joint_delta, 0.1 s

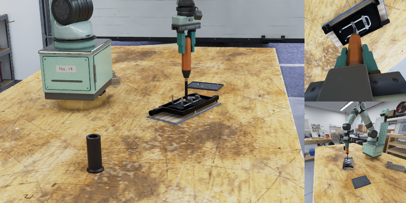R joints 22 29 25 116 -19 40 -119, 425 -40 234, 0 0 -100, 71 71 0, 32. Camera 637 -1728 570, -19 94 -30, 98 19 -2

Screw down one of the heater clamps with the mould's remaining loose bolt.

R498501499502498497503468
